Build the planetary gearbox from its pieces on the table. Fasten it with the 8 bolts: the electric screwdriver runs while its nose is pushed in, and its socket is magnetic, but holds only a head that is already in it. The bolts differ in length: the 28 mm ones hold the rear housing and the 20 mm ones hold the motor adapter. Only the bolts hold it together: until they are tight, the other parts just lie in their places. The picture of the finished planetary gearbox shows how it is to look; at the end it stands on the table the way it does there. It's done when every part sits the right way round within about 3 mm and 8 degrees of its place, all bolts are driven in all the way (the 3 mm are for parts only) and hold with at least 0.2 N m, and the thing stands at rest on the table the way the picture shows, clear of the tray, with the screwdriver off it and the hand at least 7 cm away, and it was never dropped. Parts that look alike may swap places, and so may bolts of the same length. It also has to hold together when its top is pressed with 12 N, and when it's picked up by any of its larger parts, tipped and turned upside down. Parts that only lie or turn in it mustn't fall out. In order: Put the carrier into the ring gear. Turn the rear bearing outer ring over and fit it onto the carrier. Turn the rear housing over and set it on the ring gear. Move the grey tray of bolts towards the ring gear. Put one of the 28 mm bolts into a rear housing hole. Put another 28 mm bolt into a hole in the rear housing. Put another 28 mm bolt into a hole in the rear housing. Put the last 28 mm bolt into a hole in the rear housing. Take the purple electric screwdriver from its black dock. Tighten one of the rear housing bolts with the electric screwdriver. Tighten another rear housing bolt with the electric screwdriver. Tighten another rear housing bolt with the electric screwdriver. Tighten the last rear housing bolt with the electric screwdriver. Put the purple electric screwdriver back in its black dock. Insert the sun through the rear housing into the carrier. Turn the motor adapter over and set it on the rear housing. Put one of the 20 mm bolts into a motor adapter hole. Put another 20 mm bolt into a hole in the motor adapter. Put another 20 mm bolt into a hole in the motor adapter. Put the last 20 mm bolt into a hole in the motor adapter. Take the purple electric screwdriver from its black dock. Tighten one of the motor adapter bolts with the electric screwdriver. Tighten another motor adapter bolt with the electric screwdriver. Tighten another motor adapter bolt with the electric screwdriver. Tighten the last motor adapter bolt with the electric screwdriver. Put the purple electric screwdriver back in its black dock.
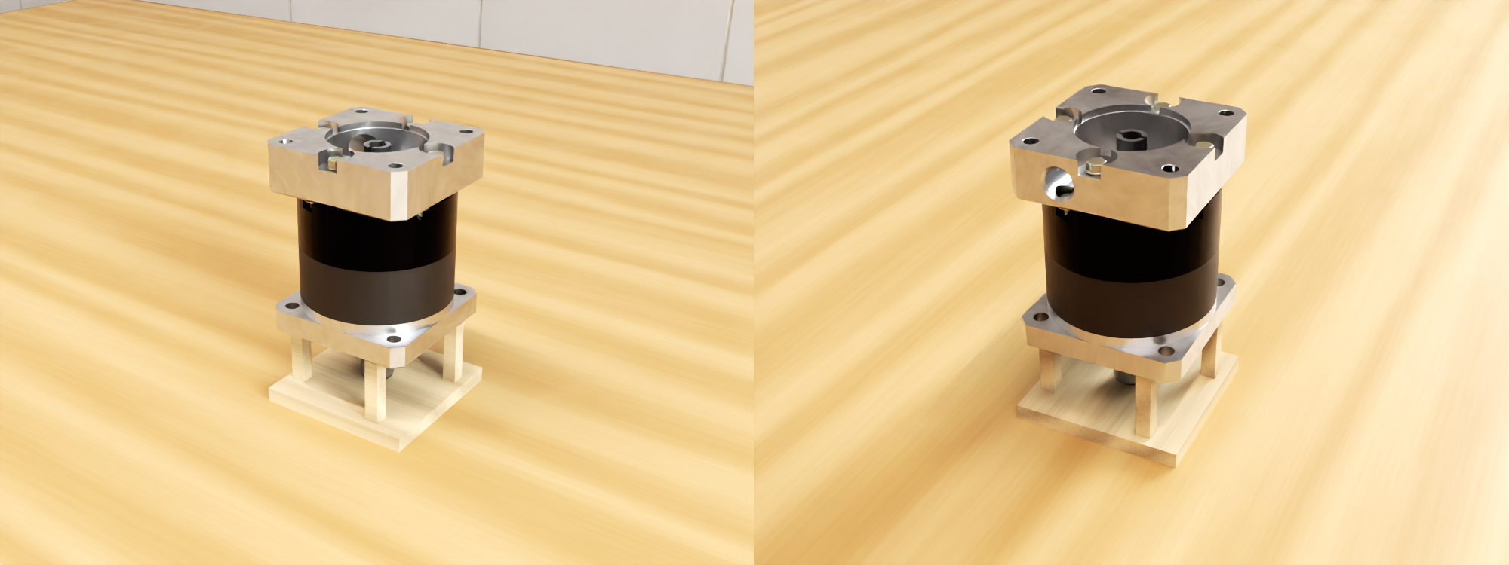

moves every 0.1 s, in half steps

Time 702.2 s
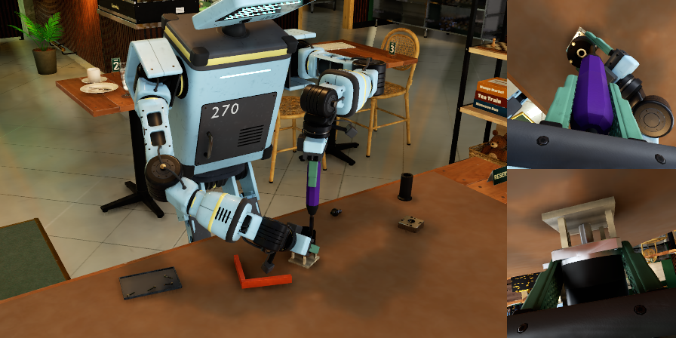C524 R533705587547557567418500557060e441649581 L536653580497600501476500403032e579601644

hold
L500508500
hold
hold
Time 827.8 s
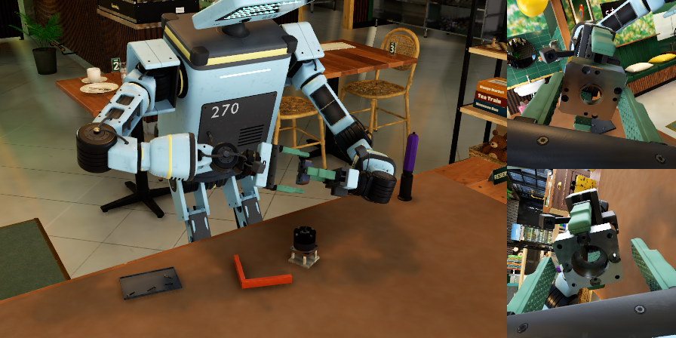C524 R531649586596525510483584448084e403624571 L529648586404475490479548585060e577658668

R500500500500500500460
R500500500500500500460
R500502500500500500490
R500502500500500500490
R500502500500500500490
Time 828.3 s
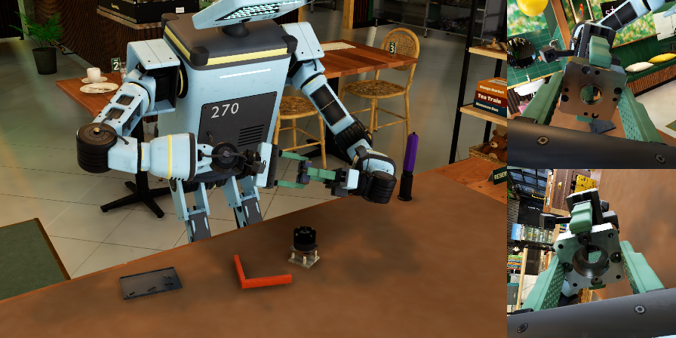C524 R531649586596525510484584448060e403624571 L529648586404475490479548585060e577658668

hold
hold
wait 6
L500498500500500500520
hold
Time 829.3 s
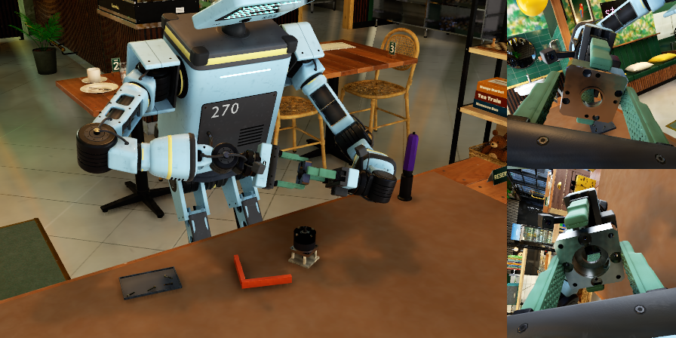C524 R531649586596525510483584448060e403625571 L529647586404475490479548585075e577658668

R500498500
hold
hold
hold
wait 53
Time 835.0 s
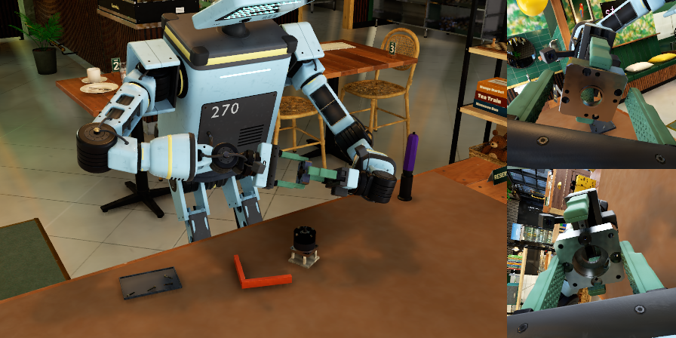C524 R531649586596525510484584448060e403624571 L529648586404475490479548585080e577658668

R496498500 L507502500
R487496499 L516506500
R479500499499500506500 L526508504502500497500
R475504499495500511500 L533508508505500491500
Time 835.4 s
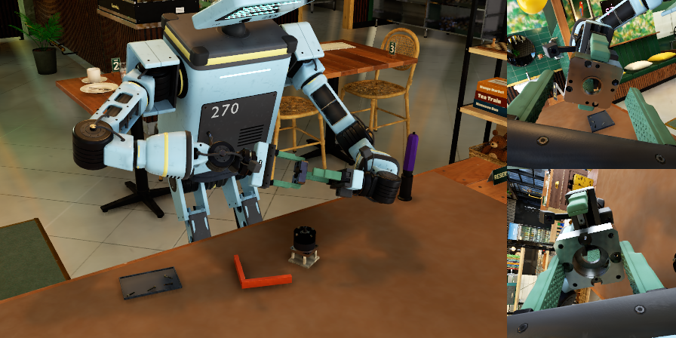C524 R528649585595528510481583448060e400622571 L533649586403477490480547586080e578658668

R482516498491498523500 L539506517510502483500
R491530499489496533500e530410478 L541506525517502475500
R502540501487494544500 L540504531524500465500
R509550501485494552500 L536504536528500458500
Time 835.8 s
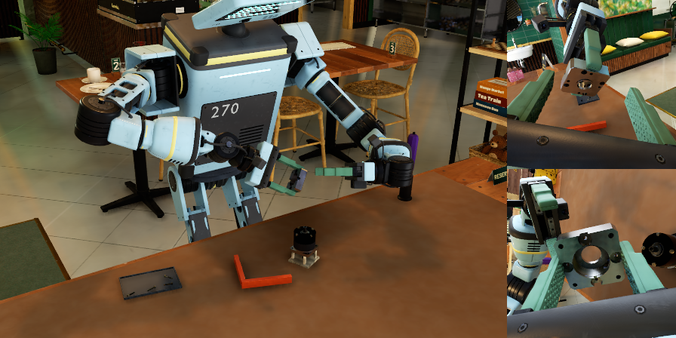C524 R527656585584553510463571440060e406605568 L542650592401499488489538592080e587654674

R512554500483492555500 L534500540530500455500e568448539
R508556498482490557500e617398504 L535500542531496453500
R509554496482490557500e611436509 L539500540529494452500
R510552499484490556500 L541502537528492454500
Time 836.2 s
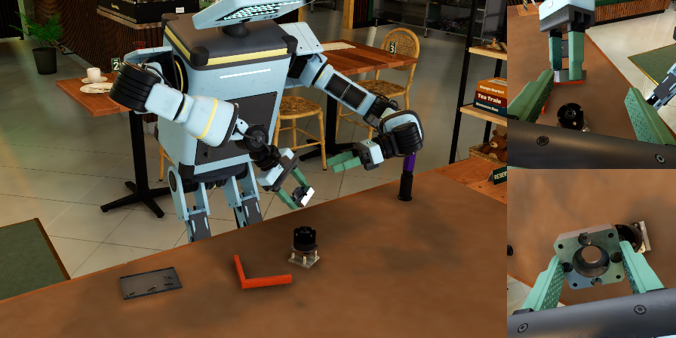C524 R529668585555583506443542429060e430586567 L550650600407536489495519598080e601642682

R511552502487488555500 L541502537528490454500
R512544503488488554500 L540498538528488454500
R510546504492488551500 L542498539526486453500
R508546502492488547500 L543496538525484455500e525440520
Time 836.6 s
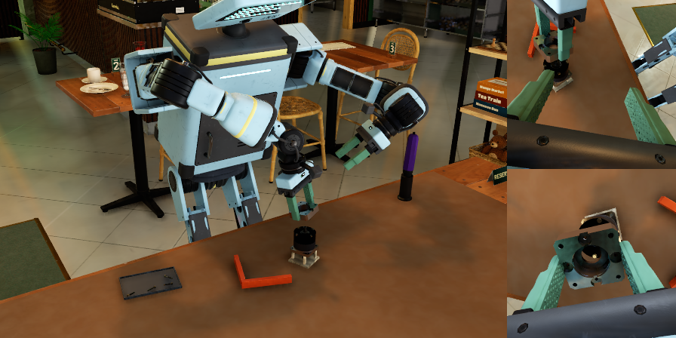C524 R531679585518598502440513421060e453585572 L559650609426567491489501599080e609630688

R506540501493490538500 L543494538524482454500
R504534500495494527500 L545492537522482453500
R500528500498498515500 L547492538519480453500
R498518499499498506500 L546490535518478452500
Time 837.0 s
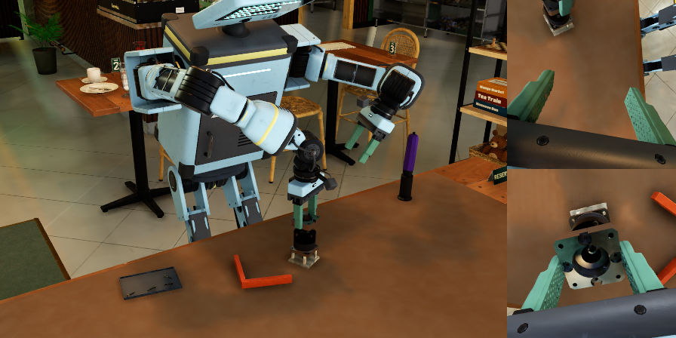C524 R532686585500600500442500419060e466591577 L569648617455589494472493596080e613619692

R498510499 L544490536516478451500
L543492538515476453500
L540494534510478457500
L538494530509482463500
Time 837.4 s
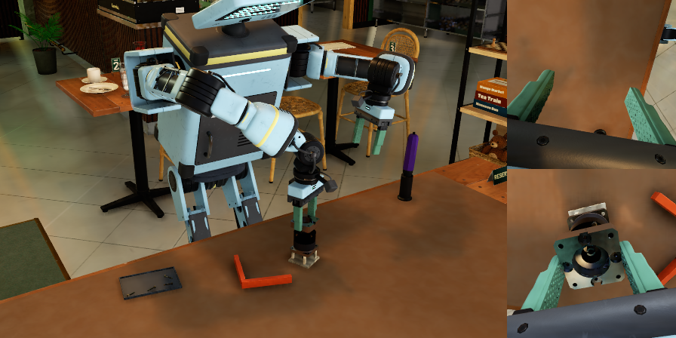C524 R532687585500600500442499418060e466592577 L578647624488599497454497589080e614611694

L528494524508486472500
L517494515504490482500e502482501
L507498507502494489500
hold
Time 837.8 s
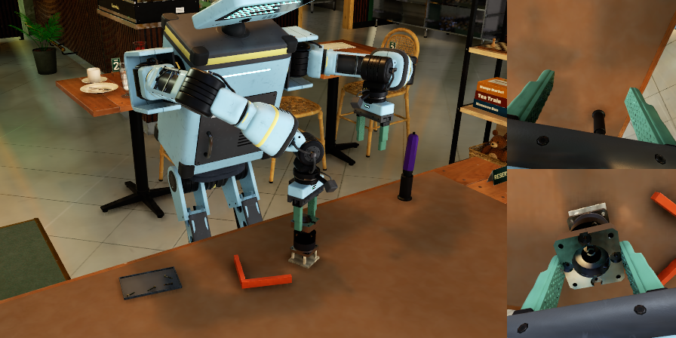C524 R532687585500600500442500418060e466592577 L581646627501600500448501585080e615608694

L500500500
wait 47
R500500500
R500504500
R499508502
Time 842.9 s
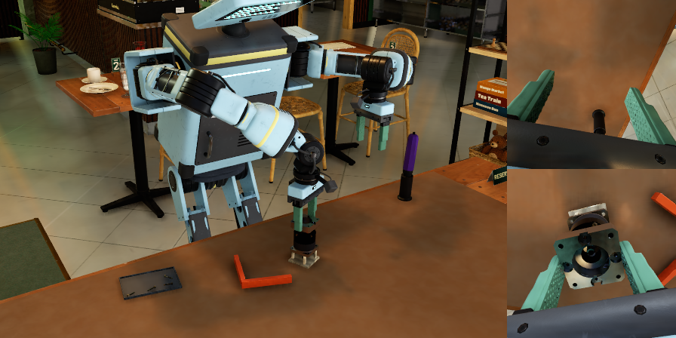C524 R532687585500600500442500418060e466592577 L581646627500600500448501586080e615608694

R499510502
R500512500
R500512500
R500510500
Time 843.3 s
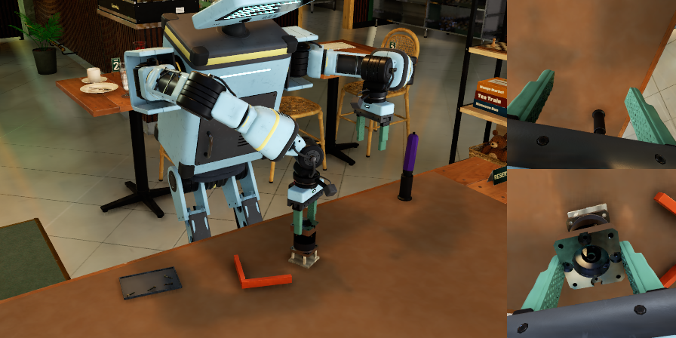C524 R532690585500600500442500418060e467594577 L581646627500600500448500586080e615608694

R500508500
hold
R500502500
hold
hold
R500500500
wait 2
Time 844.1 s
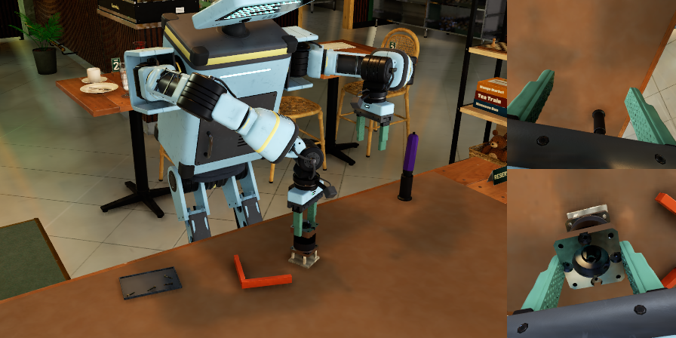C524 R532691585500600500442500418060e467595577 L581646627500600500448501586080e615608694

R501500498
hold
R502502501
hold
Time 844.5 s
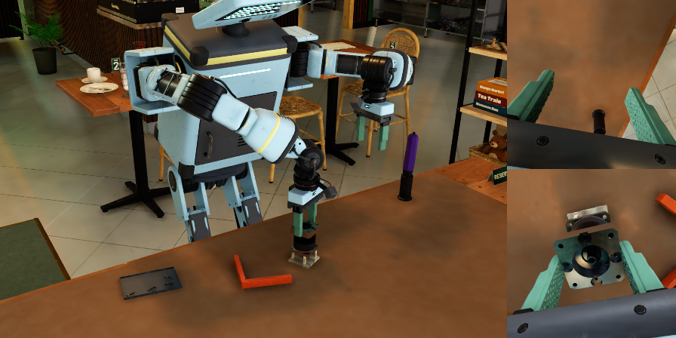C524 R532691585500600500442499418060e467595577 L581646627500600500448501586080e615608694

R499502502
R497502501
hold
R498502499
hold
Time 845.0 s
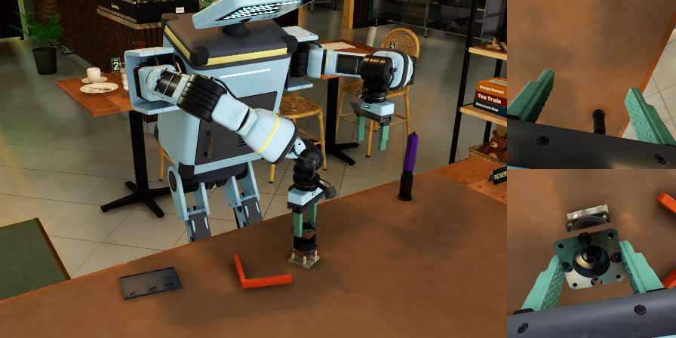C524 R532691585500600500442500418060e467595577 L581646627500600500448501586080e615608694

R500502500
R500504500500500500500
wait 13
R500504500500500500520
hold
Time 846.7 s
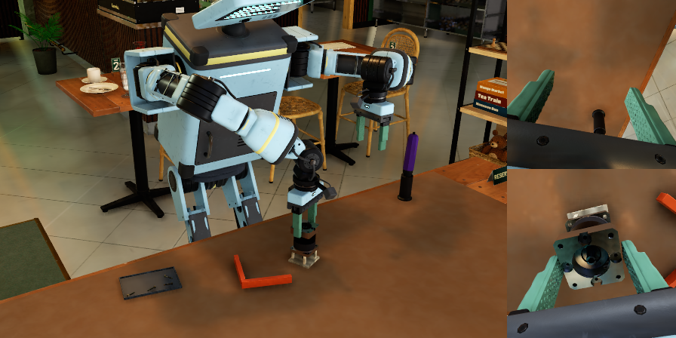C524 R532692585500600500442500418072e467596577 L581646627500600500448500586080e615608694

hold
hold
hold
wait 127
R500494500
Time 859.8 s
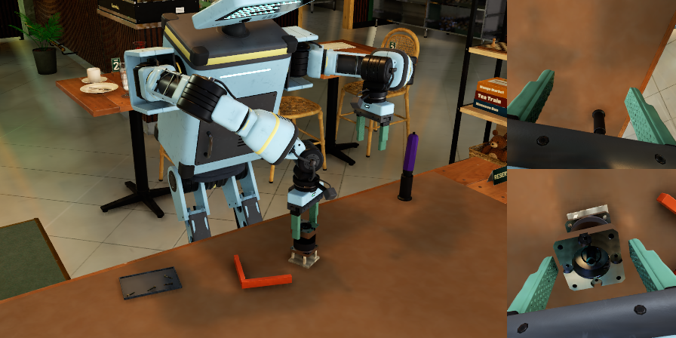C524 R532692585500600500442500418080e467596577 L581646627500600500448501586080e615608694

R500486500
R497472498
R493458496499498502460e491468499
R483446494497492505460
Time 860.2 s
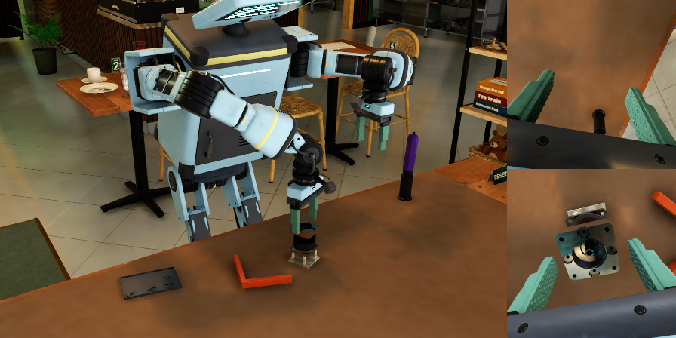C524 R531686585500600500443500418073e465592577 L581646627500600500448500586080e615608694

R466440491496486507460
R447438484492480509460
R429442478491472515469e458442496
R415454474490466520500
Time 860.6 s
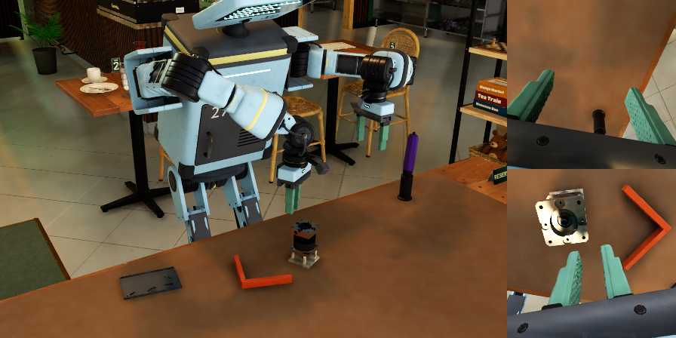C524 R520673582493600494456491411015e458580575 L581646627500600500448501586080e615608694

R405466472488464523500
R399476469487460525500e443478489
R395496469491458527500e442504481
R395510469492460528500e441520478 Le497496501
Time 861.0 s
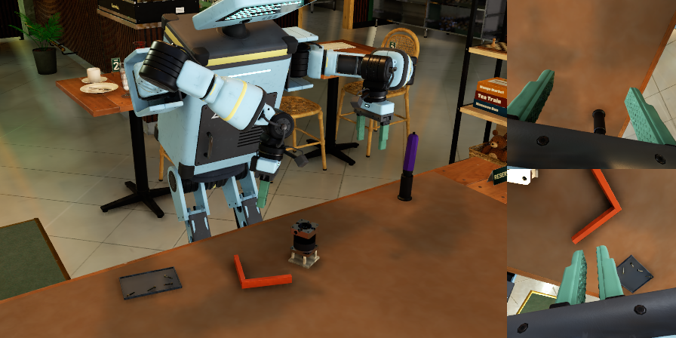C524 R499668575480596481486478403013e445575573 L581645627501600499448501586080e615608694

R393520472493460531500e440536475
R398516471493460531500e443532482 Le499490502
R396536471498462534500e443556479
R403526467496464533500e439550484
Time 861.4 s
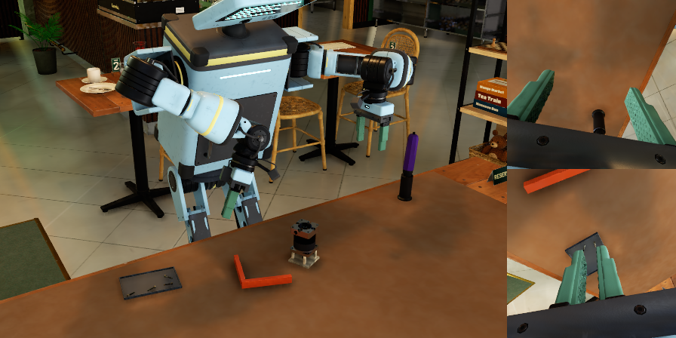C524 R477672569466589469520475405013e432584568 L581645627501600499448501586080e615607694

R401538470498466534500e443558486
R404542469499468532500e449550492
R408546470499470532500e451548496
R413556473500472531500e456558499
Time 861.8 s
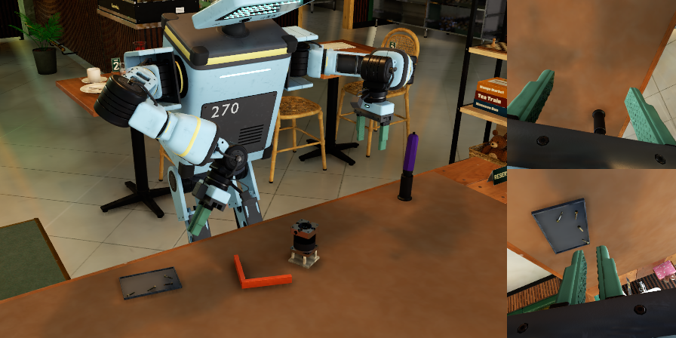C524 R456681562454579459548483414013e420595566 L581645627501600499448501586080e615607694

R420566474501476529500e458566500
R430568476502480524500e463568503
R442570483503482523503e476562504
R457562490501486517500e490552505
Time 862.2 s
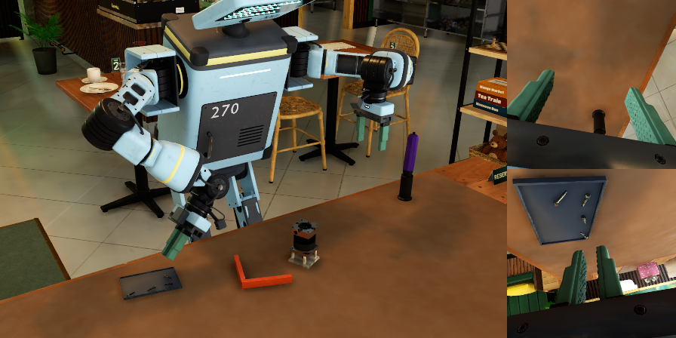C524 R440696558447570453563496423016e412609567 L581646627500600500448500586080e615608694

R471552494500490512496e493546507
R484538495500494507500
R495524497
hold
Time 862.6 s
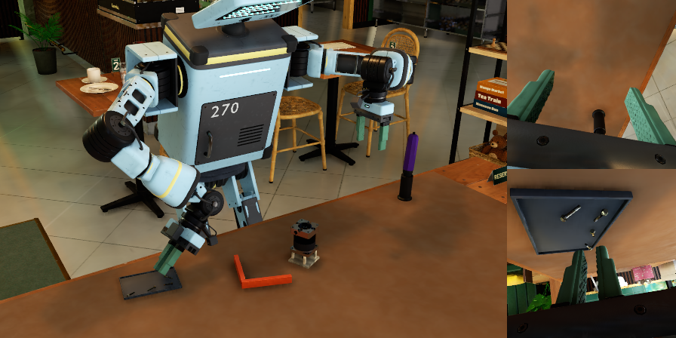C524 R436705557445567450567500426012e412616568 L581646627500600500448501586080e615608694

hold
R500500500
hold
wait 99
R499504497
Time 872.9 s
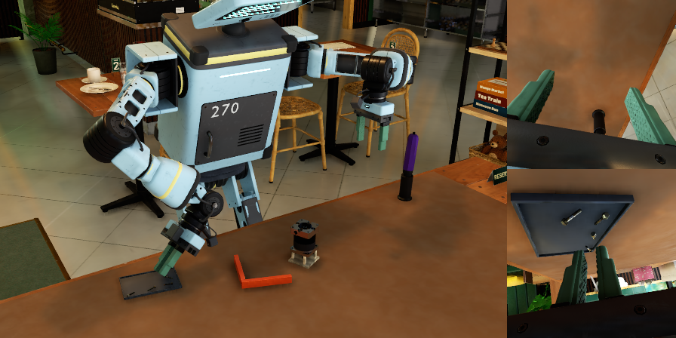C524 R436705557445567450567500426012e412616568 L581646627500600500448501586080e615608694

R498508496500502500500
R496512495500504500500e493516503
R494516491500504500500
R488518488500504500500e487520506
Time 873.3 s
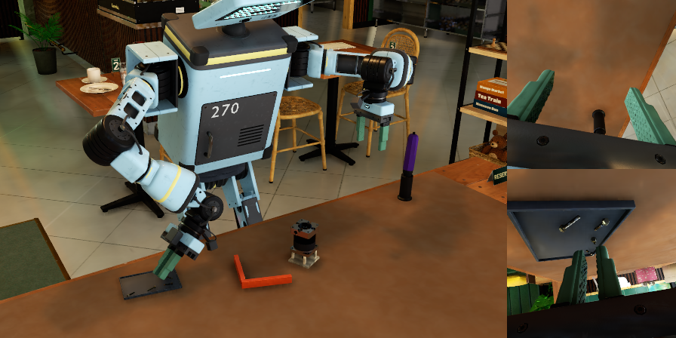C524 R435708555444567451566500424012e411619568 L581646627500600500448500586080e615608694

R488518485500506500500
R487518487
R492514490500502500500
R494510494498502499500
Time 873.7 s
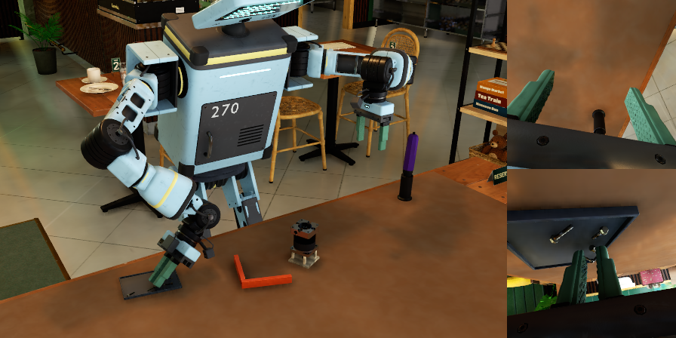C524 R433711553442567453563500422012e410621569 L581646627500600500448501586080e615608694

R496508495
R498504496
hold
hold
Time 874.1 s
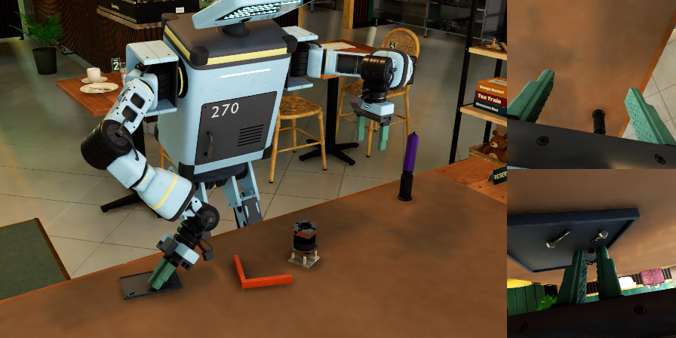C524 R432712552442567453563499422012e409622569 L581646627500600500448501586080e615608694

R500502500502500501496
hold
R501502498501500498497
hold
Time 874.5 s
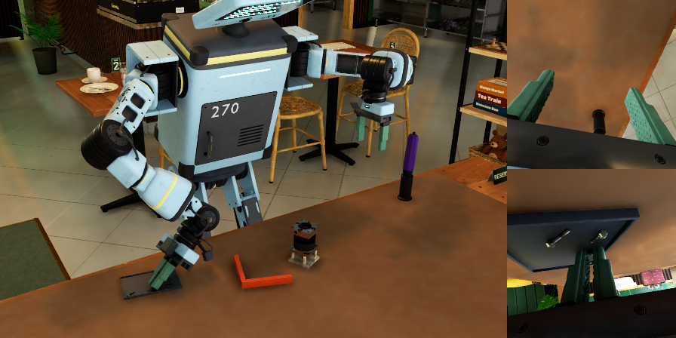C524 R432712552442567453563500422006e409622569 L581646627500600500448500586080e615608694

R500502500
R500502500500500500500
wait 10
R500500500
R500494500
R502486501
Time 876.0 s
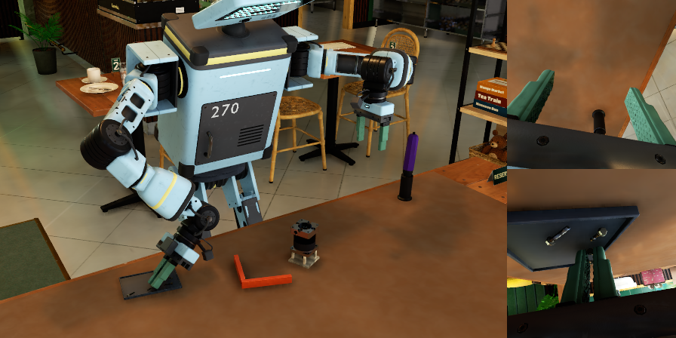C524 R432711552442567453563500422006e409621569 L581646627500600500448500586080e615608694

R512476503499502495500
R526470507496504488500
R544466513492508479500
R562466517490512470500
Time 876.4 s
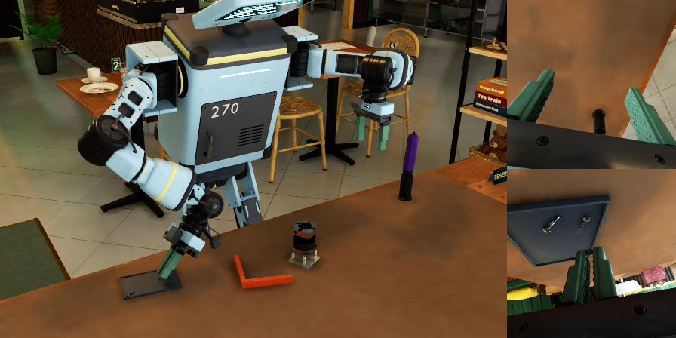C524 R440704554448571453558489420006e408619569 L581646627500600500448501586080e615608694

R578468522488514462500
R590474525488516455500
R597478526489520453500
R600478528491520453500e526504495
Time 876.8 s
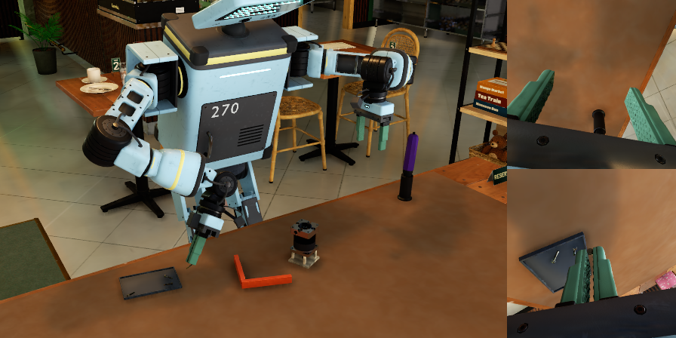C524 R459699559467581452540465415006e410619568 L581646627500600500448500586080e615608694

R600476528494520452500
R600474528494522452500
R598474527496522453500
R597476529500522453500e531510500
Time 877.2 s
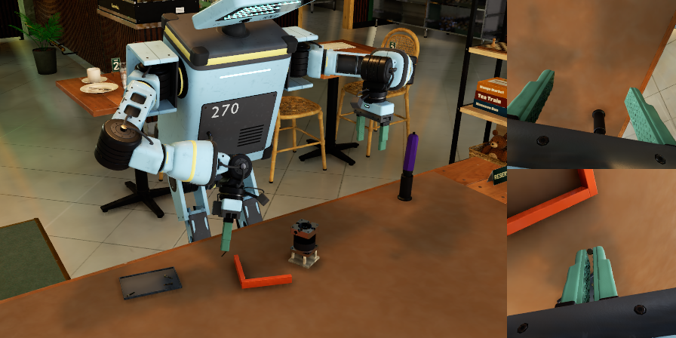C524 R478694565487587452514454413006e416621568 L581646627500600500448501586080e615608694

R597474529503524453500
R597474529506524452500
R597478529508522453500
R598478527509522454500e536518503
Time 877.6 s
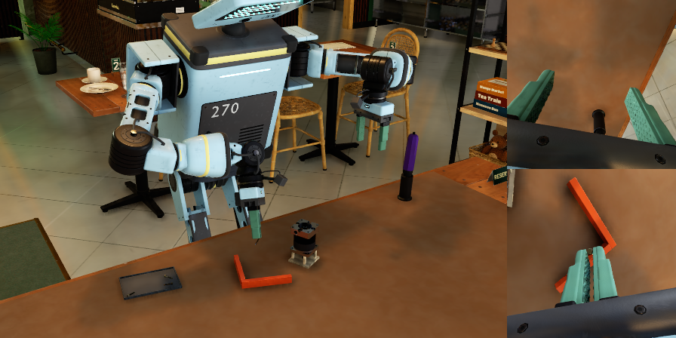C524 R502688572512589456479459411006e423625568 L581646627500600500448500586080e615608694

R599474530513522456500
R599470530515522456500
R596470531515522456500
R591476532517522457500e535526512
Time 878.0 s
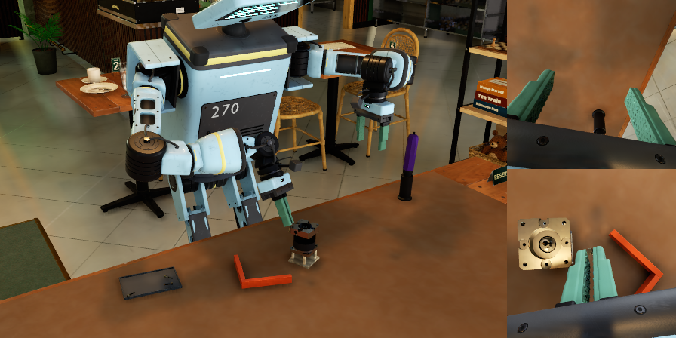C524 R523682578534586462453480414006e432630570 L581646627501600500448501586080e615608694

R578484529517518464500
R563492524515514472500
R540504515510510480500
R524512507506506487500
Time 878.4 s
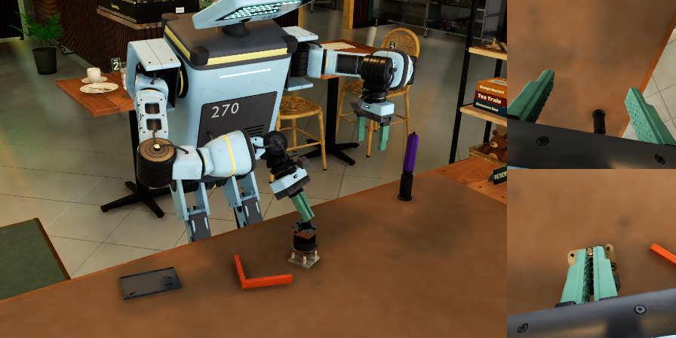C524 R535681582546582466443498418006e438635573 L581646627500600500448500586080e615608694

R511516502
R504514500499500497500
hold
hold
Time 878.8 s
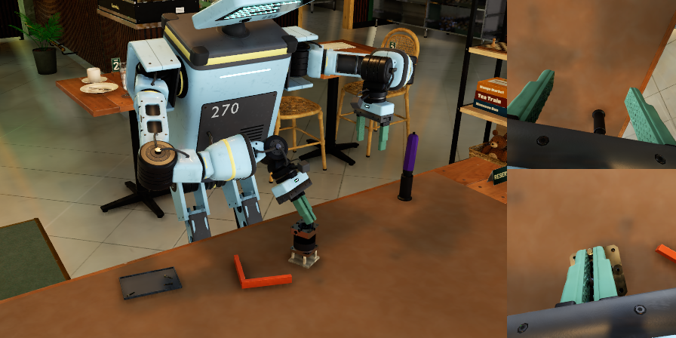C524 R536683582548581466442500418006e438637574 L581646627500600500448501586080e615608694

hold
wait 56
R500502500
R501502498503500499500
R500504500504500498500
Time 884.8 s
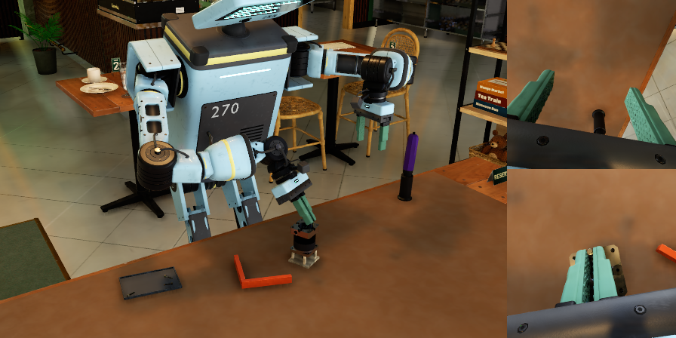C524 R536683582548581467442501418006e437637574 L581646627500600500448501586080e615608694

R500504500505500496500
R500506500
R500504500504500498500
R500504500
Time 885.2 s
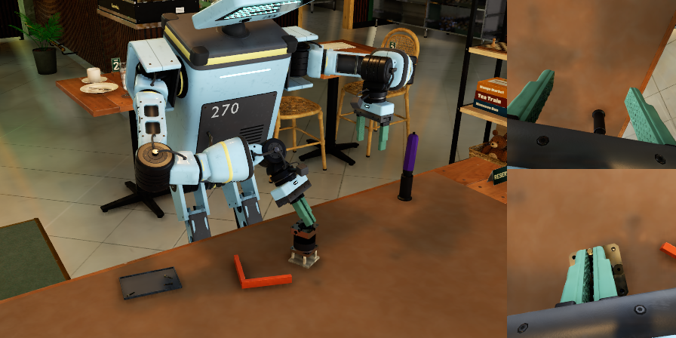C524 R536685583550581469442504418006e436638574 L581646627500600500448501586080e615608694

R500502500501500498500
hold
R502500501
hold
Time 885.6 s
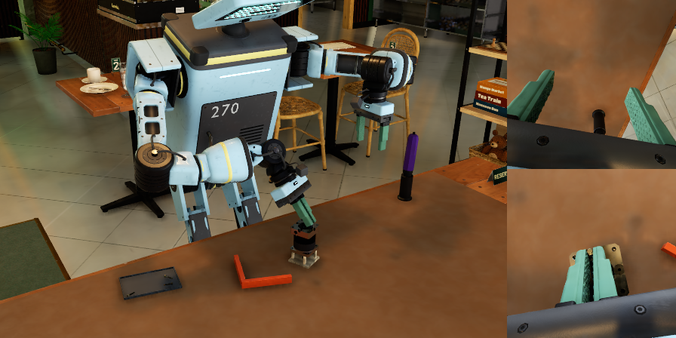C524 R536685583550581469442505418006e436639574 L581646627500600500448501586080e615608694

R500502500
hold
R498502499
R499504497
hold
R501506498
R500506500
R500500500500500500500
hold
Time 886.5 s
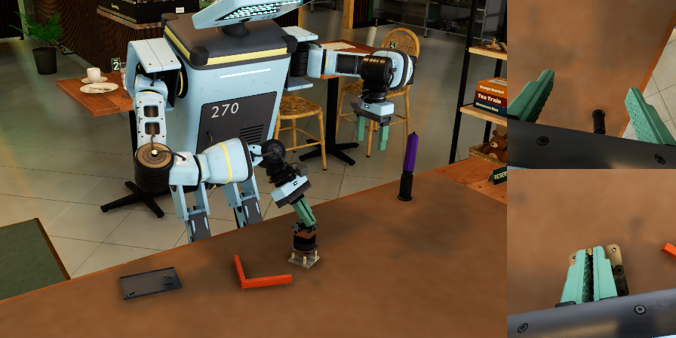C524 R536685582551580469442505418006e435639574 L581646627500600500448500586080e615608694

R501500498
hold
hold
R500500500
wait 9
R498500499
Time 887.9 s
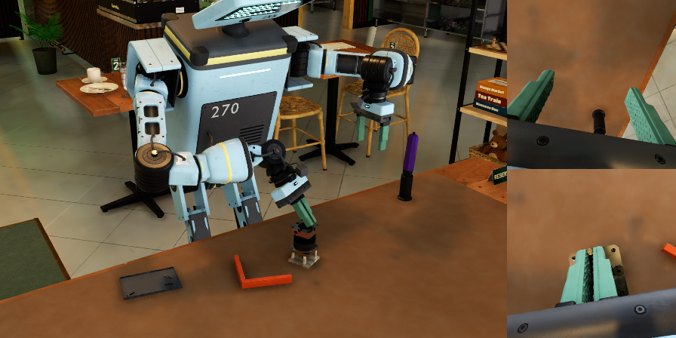C524 R536685582551580469442505418006e435639574 L581646627500600500448501586080e615608694

hold
hold
R500502500
hold
R503502499
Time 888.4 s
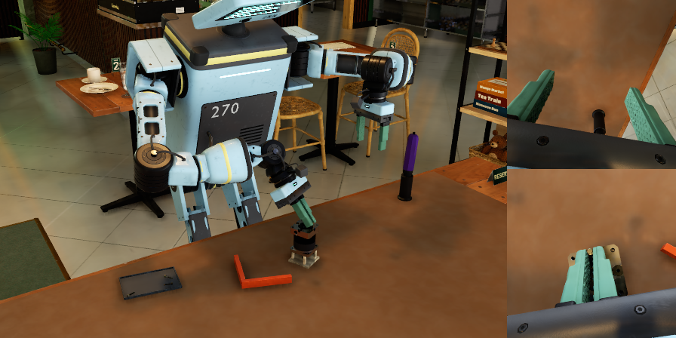C524 R536685582551580469442505418006e435639574 L581646627500600500448501586080e615608694

hold
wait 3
R499498502
hold
R498500499
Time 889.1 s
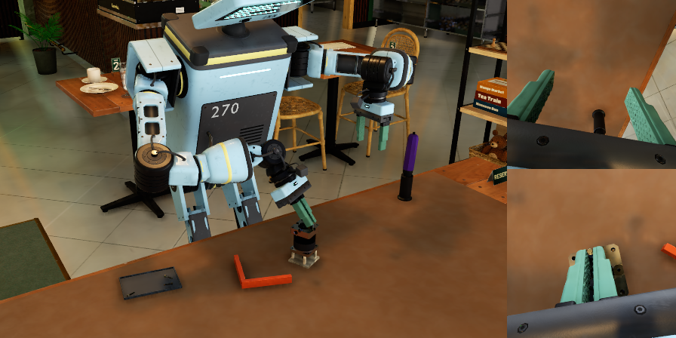C524 R536685582551580469442505418006e435639574 L581646627500600500448501586080e615608694

R498500496
R499502497
hold
R500504500
hold
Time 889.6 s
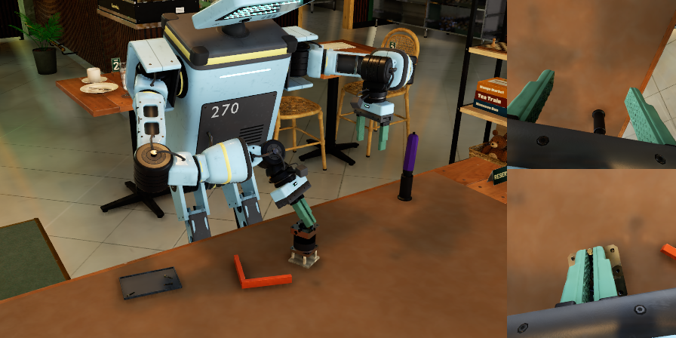C524 R536685582551580469442505418006e435639574 L581646627500600500448501586080e615608694

hold
R500504500
hold
hold
hold
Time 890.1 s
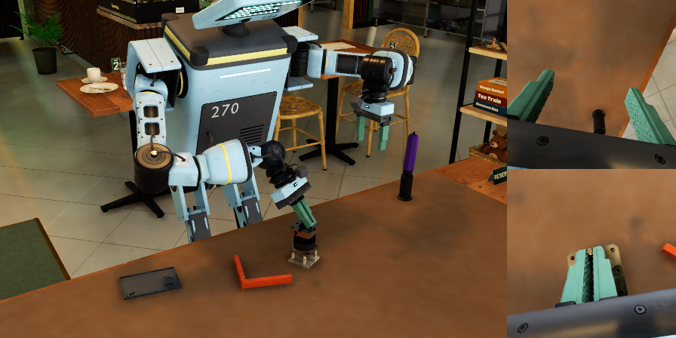C524 R536685582551580469442505418006e435639574 L581646627500600500448501586080e615608694

hold
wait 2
R500500500502500501506
hold
hold
